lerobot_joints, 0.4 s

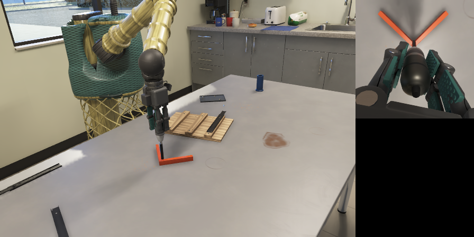R joints 125 17 -67 86 51 -64 43, 541 -840 924, 2 0 -100, 77 -64 1, 33. Torso joints 528. Base. Camera 831 -1718 1374, -22 88 -42, 98 21 -6
{"j1.pos": 125.1, "j2.pos": 16.6, "j3.pos": -66.7, "j4.pos": 86.5, "j5.pos": 51.1, "j6.pos": -63.8, "j7.pos": 43.1, "grip.pos": 29, "t1.pos": 528.5, "forward.pos": 0.0, "left.pos": 0.0, "turn_left.pos": 0.0}

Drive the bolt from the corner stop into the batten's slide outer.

{"j1.pos": 123.2, "j2.pos": 15.7, "j3.pos": -68.6, "j4.pos": 86.6, "j5.pos": 53.8, "j6.pos": -65.1, "j7.pos": 57.5, "grip.pos": 21, "t1.pos": 528.6, "forward.pos": 0.0, "left.pos": 0.0, "turn_left.pos": 0.0}
